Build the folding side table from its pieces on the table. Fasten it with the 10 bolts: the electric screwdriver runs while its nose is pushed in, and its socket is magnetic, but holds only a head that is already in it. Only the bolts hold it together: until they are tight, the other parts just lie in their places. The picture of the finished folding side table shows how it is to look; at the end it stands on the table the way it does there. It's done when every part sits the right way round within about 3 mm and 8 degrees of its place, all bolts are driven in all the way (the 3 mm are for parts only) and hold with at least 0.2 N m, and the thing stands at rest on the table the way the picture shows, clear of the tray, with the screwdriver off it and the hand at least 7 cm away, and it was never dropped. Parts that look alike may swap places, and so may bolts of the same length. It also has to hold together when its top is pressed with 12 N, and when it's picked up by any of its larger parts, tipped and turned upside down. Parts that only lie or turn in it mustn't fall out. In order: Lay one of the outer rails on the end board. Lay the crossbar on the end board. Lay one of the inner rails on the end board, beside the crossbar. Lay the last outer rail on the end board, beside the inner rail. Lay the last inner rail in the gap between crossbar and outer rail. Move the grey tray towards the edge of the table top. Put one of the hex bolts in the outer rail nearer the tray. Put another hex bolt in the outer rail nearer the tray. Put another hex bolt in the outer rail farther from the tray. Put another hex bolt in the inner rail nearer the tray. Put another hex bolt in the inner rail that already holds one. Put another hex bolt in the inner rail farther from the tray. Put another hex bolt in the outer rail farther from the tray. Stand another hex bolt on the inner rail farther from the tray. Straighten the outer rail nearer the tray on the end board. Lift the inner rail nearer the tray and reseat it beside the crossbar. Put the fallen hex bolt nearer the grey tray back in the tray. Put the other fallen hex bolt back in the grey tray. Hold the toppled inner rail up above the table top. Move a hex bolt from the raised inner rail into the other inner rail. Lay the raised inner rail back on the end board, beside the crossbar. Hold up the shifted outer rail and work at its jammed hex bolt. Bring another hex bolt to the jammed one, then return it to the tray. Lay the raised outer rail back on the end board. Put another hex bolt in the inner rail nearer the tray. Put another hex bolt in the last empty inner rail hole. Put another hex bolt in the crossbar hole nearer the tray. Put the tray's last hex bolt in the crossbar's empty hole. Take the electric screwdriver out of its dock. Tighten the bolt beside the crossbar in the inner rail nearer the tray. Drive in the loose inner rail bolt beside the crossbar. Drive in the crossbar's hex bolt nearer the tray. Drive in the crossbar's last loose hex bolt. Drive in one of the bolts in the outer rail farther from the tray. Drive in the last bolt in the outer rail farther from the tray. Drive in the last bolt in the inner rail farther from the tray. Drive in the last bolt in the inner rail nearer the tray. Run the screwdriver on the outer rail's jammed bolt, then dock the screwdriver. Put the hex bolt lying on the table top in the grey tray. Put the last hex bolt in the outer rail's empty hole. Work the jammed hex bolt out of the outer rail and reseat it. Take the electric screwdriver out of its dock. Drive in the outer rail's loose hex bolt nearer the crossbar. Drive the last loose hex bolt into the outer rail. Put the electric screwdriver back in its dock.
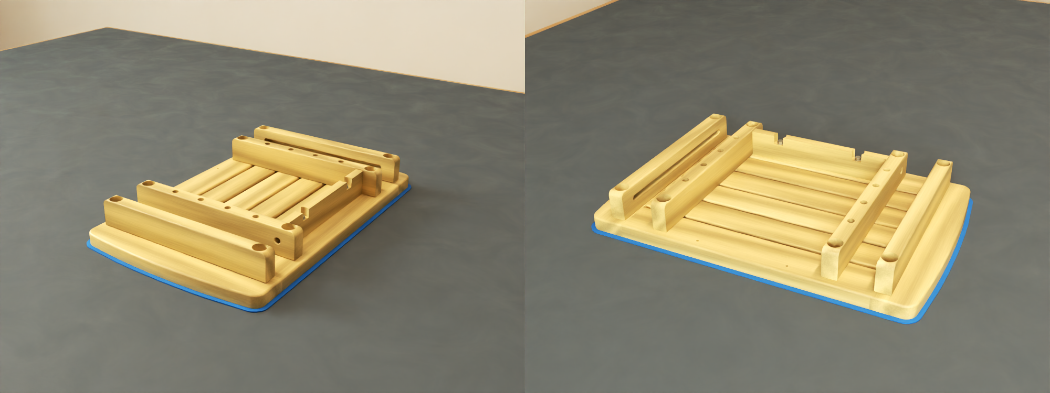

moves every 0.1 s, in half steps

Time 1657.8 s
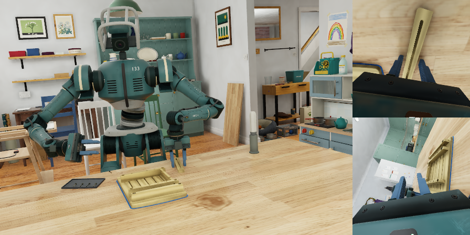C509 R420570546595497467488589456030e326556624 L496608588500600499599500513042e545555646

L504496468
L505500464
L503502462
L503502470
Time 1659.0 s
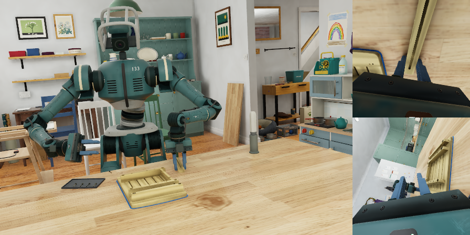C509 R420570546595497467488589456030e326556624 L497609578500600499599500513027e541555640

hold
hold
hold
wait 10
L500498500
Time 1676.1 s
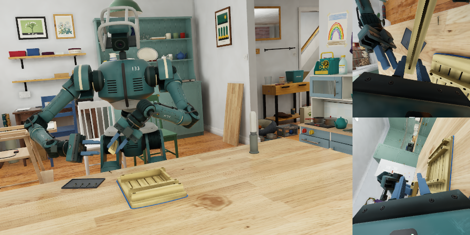C509 R421571547595497468488589456030e326557624 L430577559431571491571570509027e511560621

R522514507497498500500
R522518504497498500500
R516514502
R512512501500498500500
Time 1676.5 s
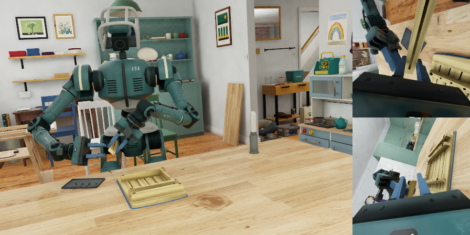C509 R425574548595496469489588454030e330560623 L430577559431571491571570509027e511560621

R507506500
R504502501
hold
hold
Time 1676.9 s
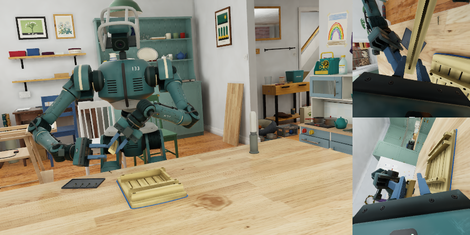C509 R426575548595496470489588454030e331560623 L430577559431571491571570509027e511560621

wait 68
R500502500
R500504500
R502504501
R503502500
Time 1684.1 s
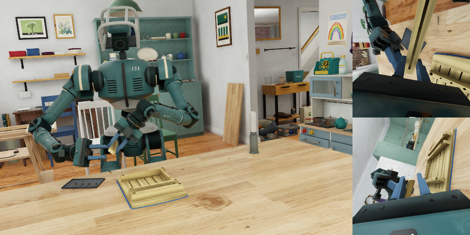C509 R426576548595496470489588454030e331560623 L430577559431571491571570509027e511560621

R503502500
R503502500
R504502501
R504502501
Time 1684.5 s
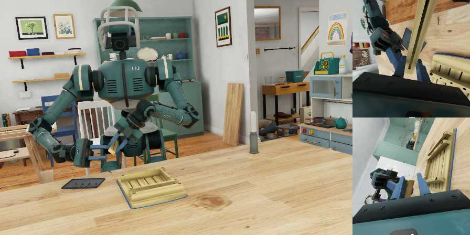C509 R427576548595496470489588454030e331561623 L430577559431571491571570509027e511560621

R503502500
R502504501
hold
R503504500
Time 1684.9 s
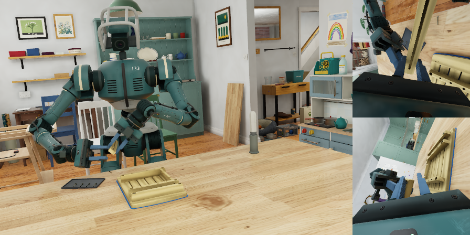C509 R427577548595496470489588454031e332561623 L430577559431572491571570510027e511560621

hold
R504502501
R504504501
R506504502
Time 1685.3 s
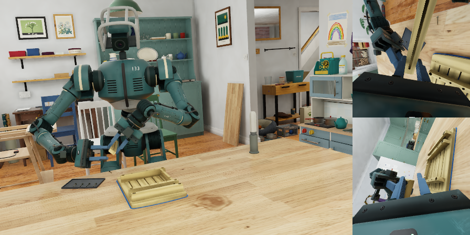C509 R428577548595496470490588454031e332561623 L431577559431572491571570510027e511560621

R504506501
R503506502
R503506502
R503506502
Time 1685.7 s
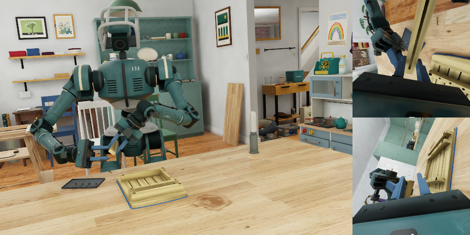C509 R428577548595495470490588454031e333562623 L430577559431572491571569510027e511560621

R503506502
R503508502
R505508504499498502500
hold
hold
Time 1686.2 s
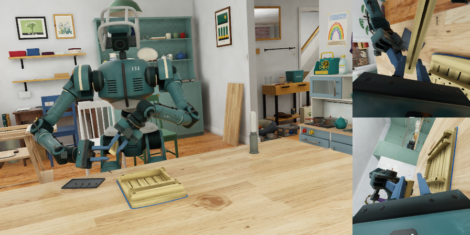C509 R429577548595495470490588453031e333562623 L431577559431572492571569510027e511560621

R503506502
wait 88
R500504503
R498502503
R496500502
R494498501
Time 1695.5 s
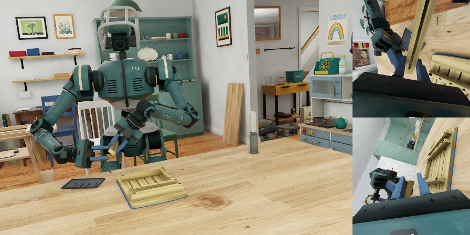C509 R428577548595495471490588454031e333562623 L430577559431572492571570510027e511560621

R493498500
R492498501
R490496500
R491496498
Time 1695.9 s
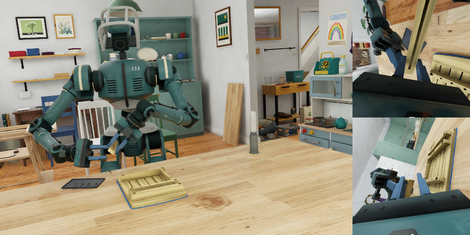C509 R427576548596496471489588454030e331561623 L430577559430571491571570509027e511560621

R494494498
hold
R500500500
R503502500
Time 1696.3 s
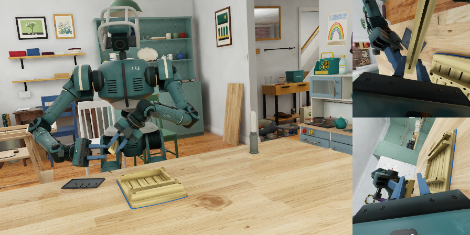C509 R426575548596496471489588453030e331560623 L430577559431571491571570509027e511560621

R504504501
R503502502
hold
hold
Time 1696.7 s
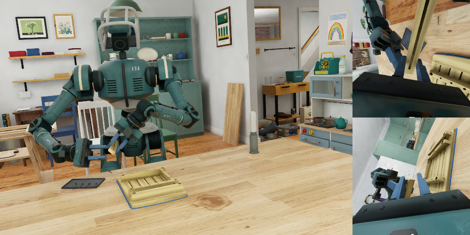C509 R427576548596496471489588453030e331561623 L430577559431571491571570509027e511560621

hold
hold
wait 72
R500502500
R502504501
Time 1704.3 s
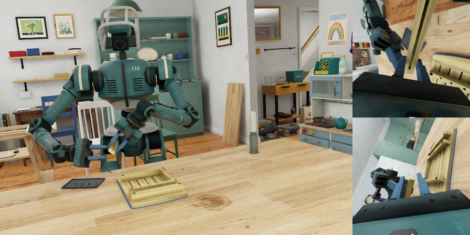C509 R427576548596496471489588453030e331561623 L430577559431571491571570509027e511560621

R503504500
R503502500
R503502500
R503502500
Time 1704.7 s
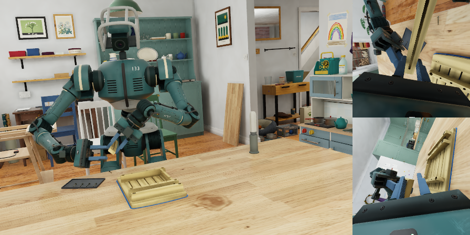C509 R427577548596496471490588453031e332561623 L430577559431572491571570510027e511560621

R503502500
R503502500
R503504500
hold
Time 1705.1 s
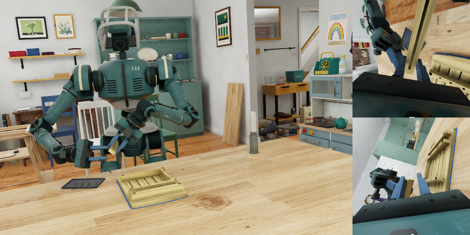C509 R427577548596496471490588453031e332561623 L431577559431572491571570510027e511560621

R504504501
hold
R503504502
hold
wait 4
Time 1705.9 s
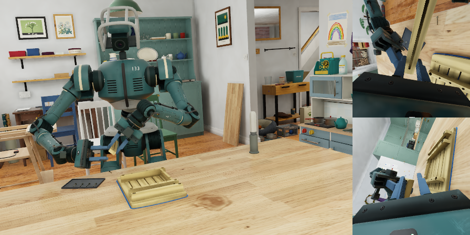C509 R428577548595495471490588453031e332562623 L431577559431572491571569510027e511560621

hold
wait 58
R503506502
R506506502
R506506502
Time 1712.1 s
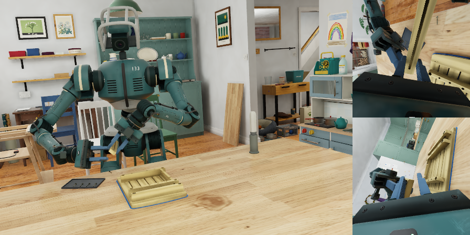C509 R428577548595495471490588453031e333562623 L431577559431572491571569510027e511560621

R506508502
R506508502
R508508503
R508508503
R508508503
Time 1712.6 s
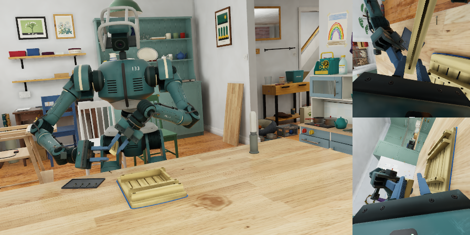C509 R428577548595495470490588453031e333562623 L431578559432572491572569511027e511560621

R508510503
hold
R509508504500500503500
hold
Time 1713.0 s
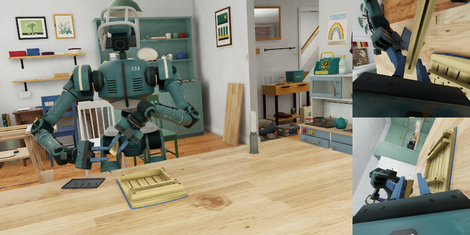C509 R428578548595495470490588453031e333562623 L431578559432573491572569511027e511560621

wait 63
R509506504
hold
R511504506
hold
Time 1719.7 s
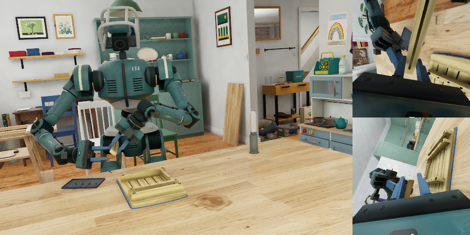C509 R429577548595495470490588454031e333562623 L431578559432573491572569511027e512560621

R512506504
hold
R508506503
R509504504
hold
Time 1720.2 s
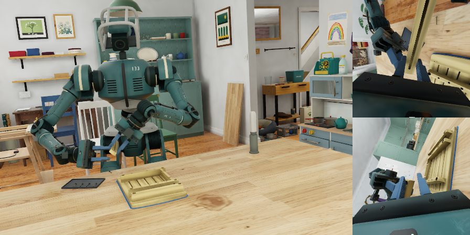C509 R429577548595495470490588454031e334562623 L431578559432572491572569511027e511560621

hold
hold
hold
hold
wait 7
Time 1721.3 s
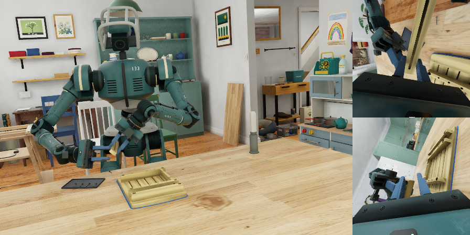C509 R430577548595495470490588454031e334562623 L431578559432572491572569511027e512560621

hold
hold
hold
hold
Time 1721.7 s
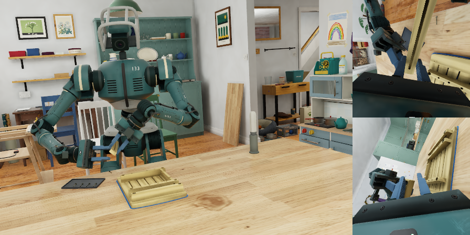C509 R430577548595495470490588454031e334562623 L431578559432572491572569511027e512560621

hold
hold
hold
hold
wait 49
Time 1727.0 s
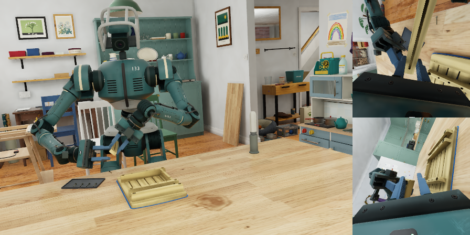C509 R430577548595495470490588454031e334562623 L431578559431572491572569511027e512560621

R505504504
R502502501
R499500502
R496498502
R496496502
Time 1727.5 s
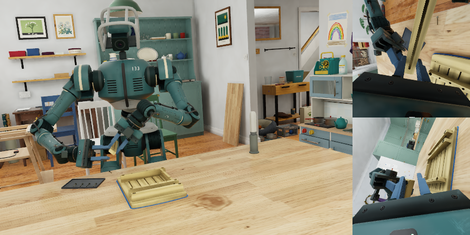C509 R429577549595495470490588454031e333562623 L431577559431572491571570510027e511560621

R494494501
R493492500
R491490498
R491492498500504503500
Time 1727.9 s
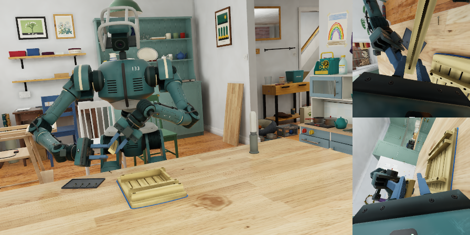C509 R428575549595496470489588454030e331560623 L430576559430571491571570509027e511560621

R494496498500508507500
R494498498499512514500
R493498500500516520500
R495498504500518523500
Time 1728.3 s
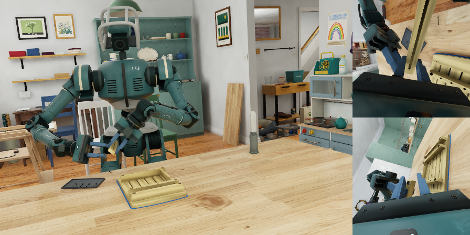C509 R426574548592505462477586455030e327557624 L430577559431571491571570509027e511560621

R498498506501520521500
R500500503501516518500
R500502500502510514500
R500502500
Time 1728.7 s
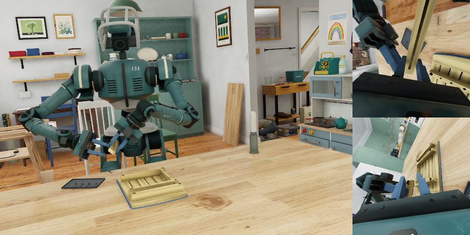C509 R426574549586518452460582459030e322548621 L430577559431571491571570509027e511560621

R500502500500502503500
hold
hold
hold
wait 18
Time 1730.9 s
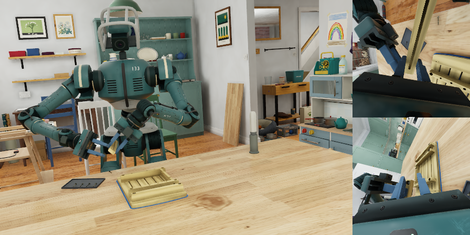C509 R426574549585519451459582460030e322548621 L430577559431571491571570509027e511560621

hold
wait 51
R499502502
R500502503
R503504502
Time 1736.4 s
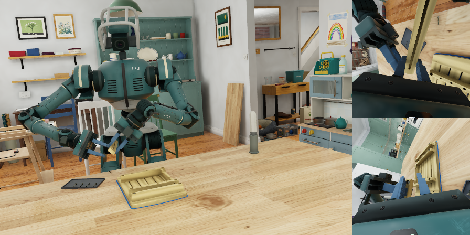C509 R426575549585519451459582459030e322548621 L430577559431571491571570509027e511560621

R503504502
R502504501
R503502500
R503502500
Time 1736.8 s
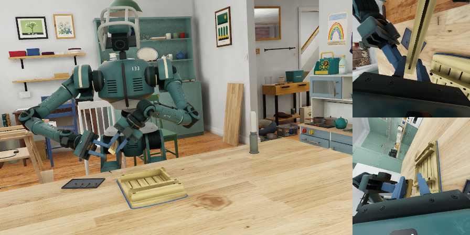C509 R427575549585519451459582459030e322549621 L430577559431571491571570509027e511560621

R503502500
R502502501
R500502500
R500504500
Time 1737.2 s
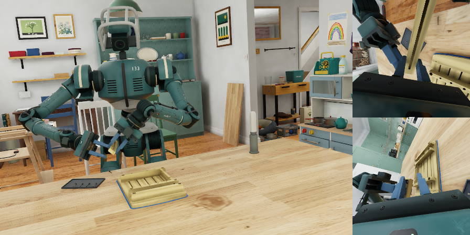C509 R427576549585519451459582459031e322549621 L430577559431572491571570509027e511560621

R500504497
hold
R497504498500500500500
hold
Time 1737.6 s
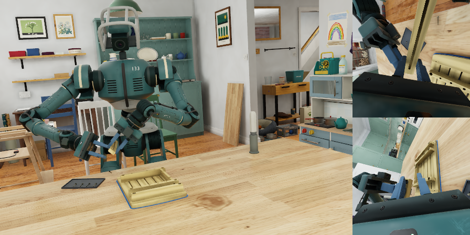C509 R427576549586518452460582459031e323550621 L430577559431572491571570510027e511560621

R497506498
hold
R495506496
hold
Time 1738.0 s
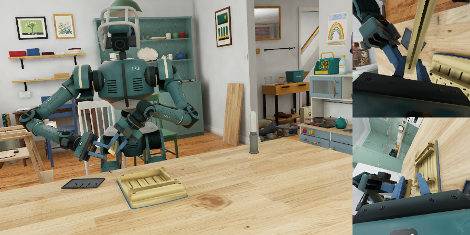C509 R426576549586518452460582459031e323550622 L430577559431572491571570510027e511560621

hold
hold
hold
hold
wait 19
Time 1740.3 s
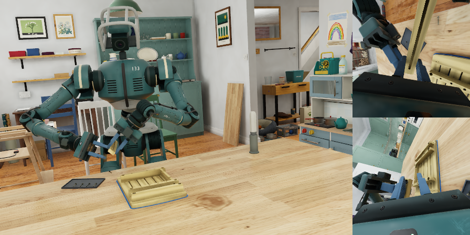C509 R426576549586518452460582459031e323550622 L430577559431572491571570510027e511560621

hold
hold
hold
hold
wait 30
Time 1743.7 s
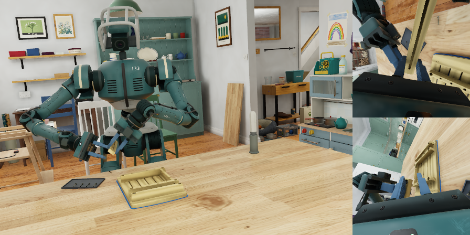C509 R426576549586518452460582459031e323550622 L430577559431572491571570510027e511560621

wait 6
R495502496
hold
R494502498
R492502497
hold
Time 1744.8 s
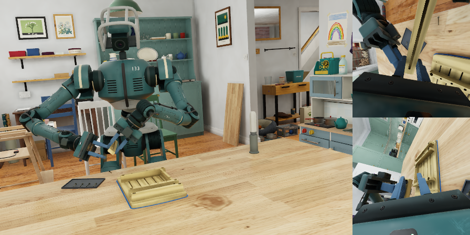C509 R426576549586518452460582459031e322550622 L430577559431571491571570509027e511560621

R492502494
hold
R492500497
hold
